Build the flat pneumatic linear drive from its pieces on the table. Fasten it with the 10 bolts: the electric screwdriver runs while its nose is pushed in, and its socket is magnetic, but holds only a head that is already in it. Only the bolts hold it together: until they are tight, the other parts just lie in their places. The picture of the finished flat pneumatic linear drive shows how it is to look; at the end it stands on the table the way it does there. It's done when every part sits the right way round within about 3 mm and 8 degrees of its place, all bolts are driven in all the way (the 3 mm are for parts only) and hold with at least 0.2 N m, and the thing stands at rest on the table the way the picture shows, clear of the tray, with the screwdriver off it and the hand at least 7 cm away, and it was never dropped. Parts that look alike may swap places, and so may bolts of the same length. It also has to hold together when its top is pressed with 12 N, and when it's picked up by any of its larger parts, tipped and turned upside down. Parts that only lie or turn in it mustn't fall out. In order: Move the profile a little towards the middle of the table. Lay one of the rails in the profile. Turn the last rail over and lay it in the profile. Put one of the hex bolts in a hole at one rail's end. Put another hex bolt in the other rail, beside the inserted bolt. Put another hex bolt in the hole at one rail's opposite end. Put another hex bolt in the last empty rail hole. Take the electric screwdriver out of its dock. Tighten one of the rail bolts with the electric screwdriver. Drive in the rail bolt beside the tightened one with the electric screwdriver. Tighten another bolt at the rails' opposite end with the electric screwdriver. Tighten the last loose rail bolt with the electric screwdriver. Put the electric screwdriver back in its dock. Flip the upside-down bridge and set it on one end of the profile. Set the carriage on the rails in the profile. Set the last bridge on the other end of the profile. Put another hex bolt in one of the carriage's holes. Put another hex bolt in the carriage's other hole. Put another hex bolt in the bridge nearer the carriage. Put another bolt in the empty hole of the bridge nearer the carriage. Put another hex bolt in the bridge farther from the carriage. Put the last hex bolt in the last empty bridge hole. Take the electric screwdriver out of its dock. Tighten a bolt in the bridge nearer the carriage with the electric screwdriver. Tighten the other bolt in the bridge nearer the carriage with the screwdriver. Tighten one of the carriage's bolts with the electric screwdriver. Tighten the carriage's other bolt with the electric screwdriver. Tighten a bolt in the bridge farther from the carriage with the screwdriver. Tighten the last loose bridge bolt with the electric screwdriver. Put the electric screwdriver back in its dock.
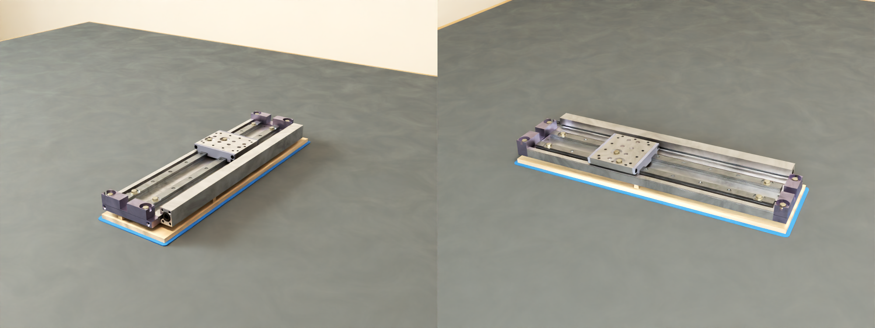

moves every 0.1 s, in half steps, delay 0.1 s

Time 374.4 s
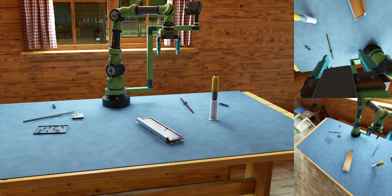C516 R529563673500600500402500480094e460512708

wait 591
R500498500
R497486491
R493478479500498500500
R486500455500494500500
R483534430500492500500
R481554423500490500500
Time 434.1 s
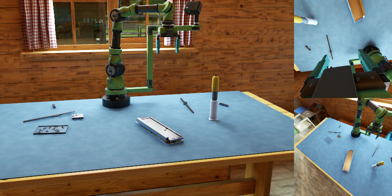C516 R528560669500600500402500479094e461512707

R481560426500490500500
R483562428500492500500
R483566428500492500500
R483566430499492499500
R483564433499492499500
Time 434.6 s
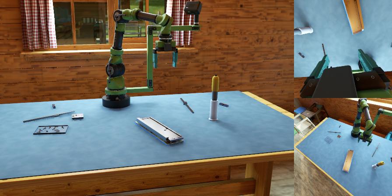C516 R523577647500600500405500470094e467514700

R484566435500492500500
R485570433500492500500
R485572433497492500500
R484574435497492500500
R484576435499492499500
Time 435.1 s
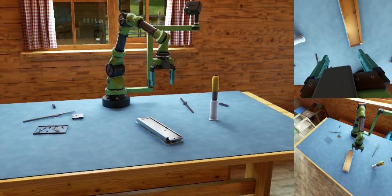C516 R519596628500600500407500462094e474518688

R483576433500494500500
R481574435500494500500
R480572439499492499500
R482568445499492499500
R487560452500494500500
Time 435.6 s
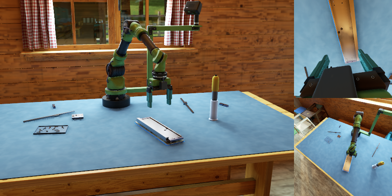C516 R514617610500600500410500456094e480528672

R491550465
R493538479
R497520489497498500500
hold
hold
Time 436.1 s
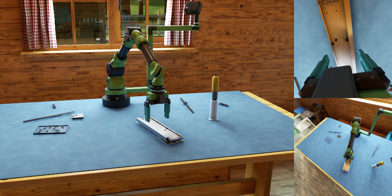C516 R512629602500600500412500453094e482535663

hold
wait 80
R500502500
R500510500
R500524497501502499500
R501532496
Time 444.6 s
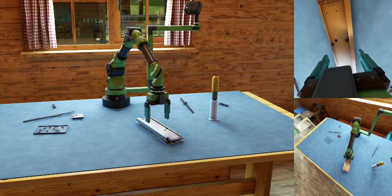C516 R512631602500600500412500453094e482535663

R501532496
R501530499
R500526500
R500524500
R500524500
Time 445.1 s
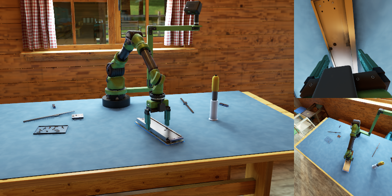C516 R512639601501600500412501453094e484539660

R501516501
R501506501
hold
R500500500500500500460
R500500500500500500460
R500500500500500500460
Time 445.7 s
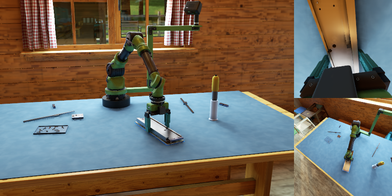C516 R512642601501600500412501453094e484540659

hold
R500500500500500500460
R500500500500500500490
R500500500500500500490
R500500500500500500490
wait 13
R500492500
R497484500
R496474504
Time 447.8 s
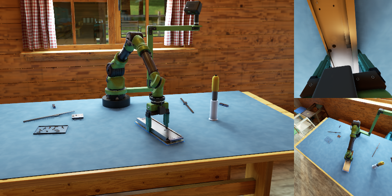C516 R512641601501600500412501453082e484540659

R496468510
R493474521
R485486534
R481494538
R481498538
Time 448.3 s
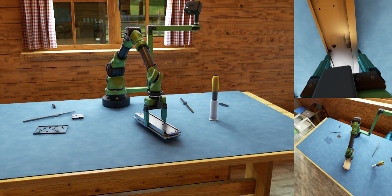C516 R509637607501600500412501453082e482535663

R488504528
R494510514
R497512506
R497512503
R499512501
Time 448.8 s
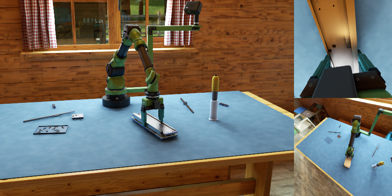C516 R507639612501600500412501453082e481532666

R499510499
R500504500
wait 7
R500500500500500500514
hold
hold
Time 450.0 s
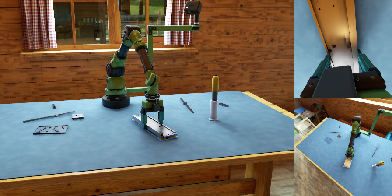C516 R507642612500600500412501453082e481533665

hold
hold
hold
hold
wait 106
R499494499
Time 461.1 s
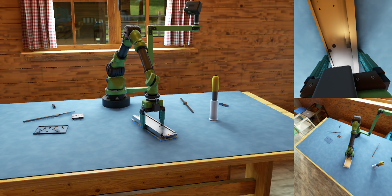C516 R507642612501600500412501453094e481533665

R499488499
R499484499
R500482500
R500482500
R501482501
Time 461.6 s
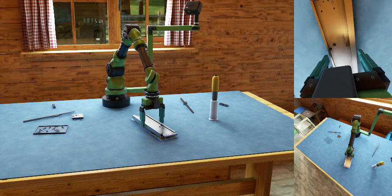C516 R506638612501600500412501453094e480532666

R504476504500498500500
R508470511501494501460
R525470537506486503460
R543472561507476504460
R551476579508472506500
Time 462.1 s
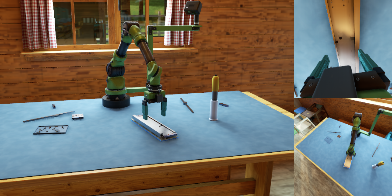C516 R510631618499600502416500447094e480529670

R553478583508470506460
R554480584510468507466
R557480587510468507500
R558480589510470507500
R558482589508470509500
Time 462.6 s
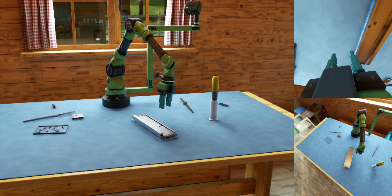C516 R525625641491599509435501424043e483524680

R557486590507468510500
R554488590507468510500
R554494587507468510500e535508525
R553500586507468510500
R550506588506468509500
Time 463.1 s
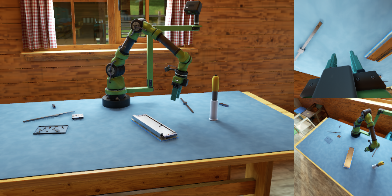C516 R539622666478597510461501408043e490525687

R550510591504468510500
R545514590504468510500e544528511
R541516585504468510500e543534495
R543514584503468511500e547542491
R547512586503468511500e554550495
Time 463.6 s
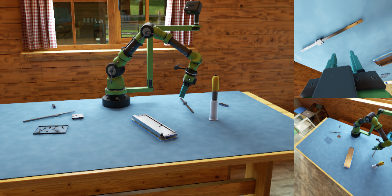C516 R550625689467594505487501401043e502532691

R544516583501472510500e555556499
R537520573500474508500e552558502
R529522553500482506500e541550502
R519522531500490503500e527538499
R508514514
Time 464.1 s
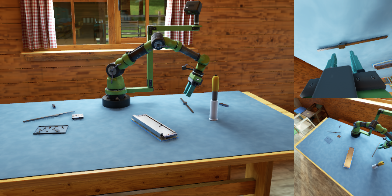C516 R561630710458591496513501401043e516546691

R503506503500498500500
hold
R500500500
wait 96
R499506499
R494522497501500501500e503516480
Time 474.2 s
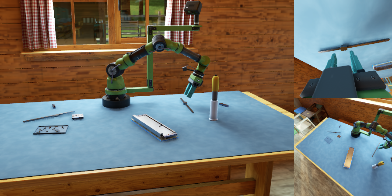C516 R562631711458591495515501401043e517549692

R492534494
R492536494e506522480
R494532497
R496526499
R496520499
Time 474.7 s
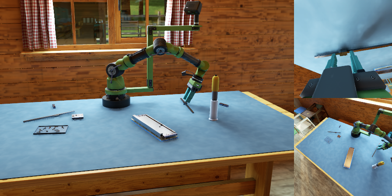C516 R560639710458590496515502401043e519554687

hold
hold
R500500500500500500460
R500500500501500501460
R500500500501500501460
R501500501500500500464
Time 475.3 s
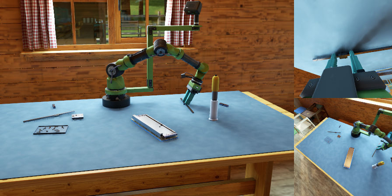C516 R559641710457590496515502401036e519555687

hold
hold
hold
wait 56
R499494499500502500500
R496476493500506500500
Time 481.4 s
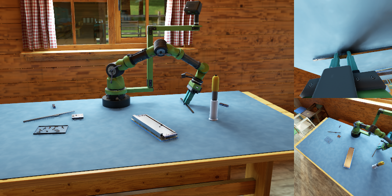C516 R560641710457590496515502401026e519555687

R490460484500512500500
R483460471499524499500
R479468462499532499500
R481476460500534500500
R481484460500536500500
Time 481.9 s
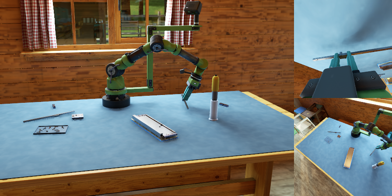C516 R556633704458591503498502400026e513548682

R479488459499536499500
R479486456499536499500
R481486457500536500500
R482488459499534499500
R482488459499534499500e464486474
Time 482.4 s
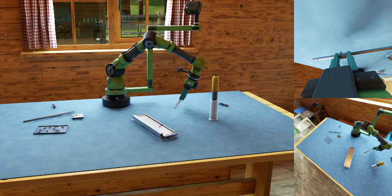C516 R551629692463591517464502407026e503543674

R481488460499536499500
R482488462500536500500
R481488460499536501500
R479490459497534500500
R478490457499534499500
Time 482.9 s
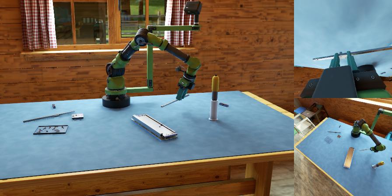C516 R547626681471592527435502424026e494538668

R479492456499536499500
R482492456497536500500
R482494459499534501500
R482496459500534500500
R482496456499536499500
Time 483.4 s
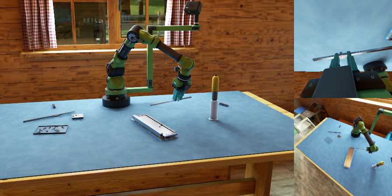C516 R541624669482592534413502450026e485535665

R482496453497536500500
R479498453499536501500
R481500454497536500500e470498490
R481500457497534500500
R481498457500534500500
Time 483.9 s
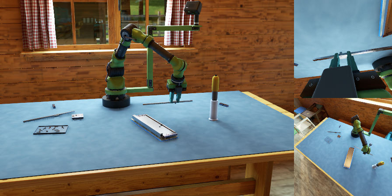C516 R537624656495593536401502483026e477533663

R481498454500536500500
R481500454497536500500
R478502454497536500500
R477504453499534501500
R478506452499534501500
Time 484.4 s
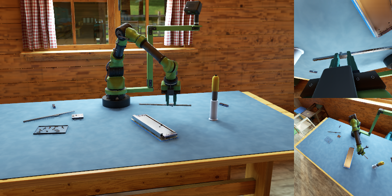C516 R531624644508594534401502517026e471532662

R478508452499536501500
R477508450499536501500
R478508452499536501500
R479506450499536501500
R479506450499534501500
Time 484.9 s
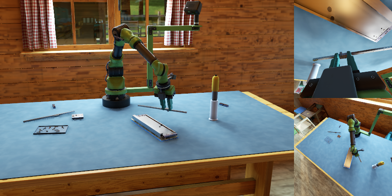C516 R526626630518594529413501549026e467532660

R479506453499534501500
R479508453499536501500
R477508450499536501500
R475510449499534501500
R477510450499534501500
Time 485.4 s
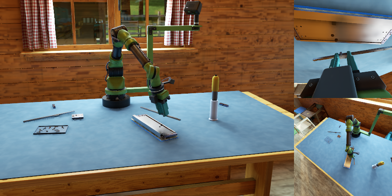C516 R520628617525595520434501575026e465534658

R481512457499530501500
R488516473500520500500
R493516484500510500500
R497508494
R500502500
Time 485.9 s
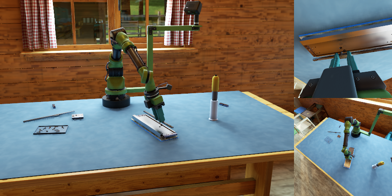C516 R516632607528595514453501588026e464537655

hold
hold
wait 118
R500504500501500499500
R499512501504500496500
R497514500
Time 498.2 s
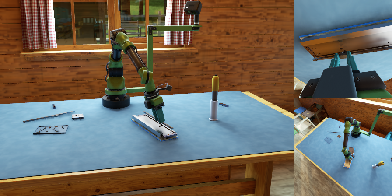C516 R516633607529595514453501588026e464537655

R499512499503502497500
R499510499
R497510500500500500500
R499508501
R501506501
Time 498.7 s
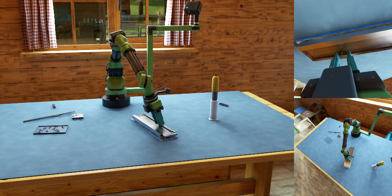C516 R515636607531594516454500589026e463539653

hold
R501502501
R503502503
R503504503
R501504501503500494500
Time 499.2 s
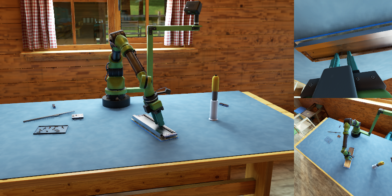C516 R516637607531594516454501589026e464539653

R500502500507500487500
R500502500509500483500
R500502500509500483500
R497502500506500489500
hold
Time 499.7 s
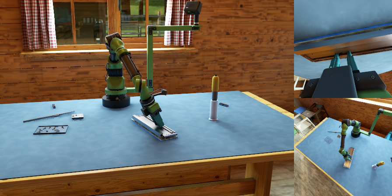C516 R516638607542588521453501588026e459542649

hold
R496502501
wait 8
R499504501499500501514
R499504501499500501508
hold
hold
